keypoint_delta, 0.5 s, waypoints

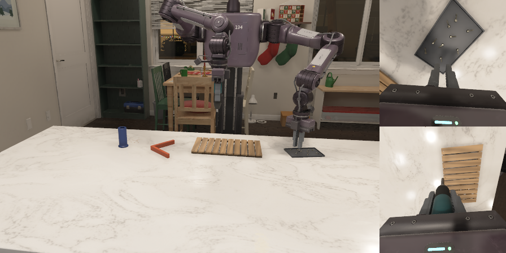R 116 251 1211, 0 100 0, 16 0 99, 33. L 471 462 1215, 0 100 0, 61 0 -79, 13. Base. Camera 1273, 0 30 95, 100 0 0

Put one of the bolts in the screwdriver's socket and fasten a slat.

R500499500505500533495500468 L493508492503499510496499489 B500500500
